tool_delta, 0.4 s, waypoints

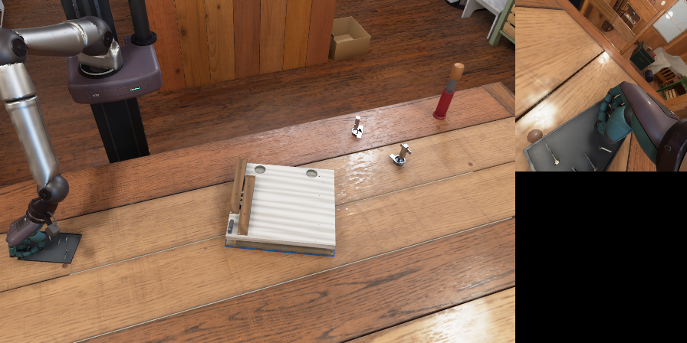R -618 1089 680, -4 100 -3, -89 -5 -45, 0, tips 18 40 106, 19 53 107, 6 45 62, -10 42 56, -22 42 51. Base. Camera 1087, 1 74 68, 100 -1 0

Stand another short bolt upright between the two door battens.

R500500496500500500500t500504498i501496498m500500501r500501500l500500500 B500500500
